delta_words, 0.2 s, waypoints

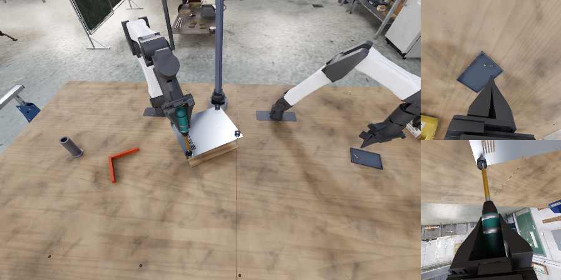R -106 477 439, 32 73 -60, 88 -1 47, 33. L 594 652 471, -1 100 1, -22 -1 98, 0. Camera 719, -3 78 62, 100 4 0

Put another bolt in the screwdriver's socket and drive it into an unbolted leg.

R up 4 tipaway 0 close 10 L away 1 cw 5
